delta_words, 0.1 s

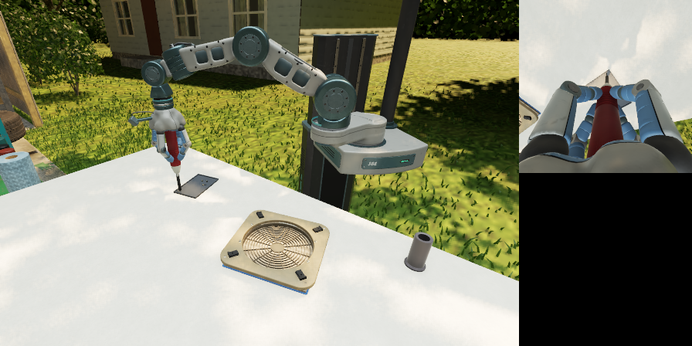R -288 377 847, 4 100 -2, 26 1 96, 27, tips 0 -21 156, 24 0 156, 0 25 156, -23 0 157. Base. Camera 523, 0 47 88, 100 0 0

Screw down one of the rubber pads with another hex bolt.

R left 2 up 1 cw 17 close 15t501522488i461497473m504465479r539497473 B500500500
